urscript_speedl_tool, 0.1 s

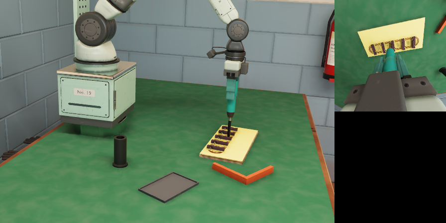R 239 374 1385, 1 100 0, -36 0 -93, 34. Camera 552, 1 31 95, 100 -4 0

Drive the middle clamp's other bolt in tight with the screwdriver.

speedl(in_tool([0.000, 0.000, 0.000, 0.00, 0.00, 0.00]), a=5)
rq_move(254)
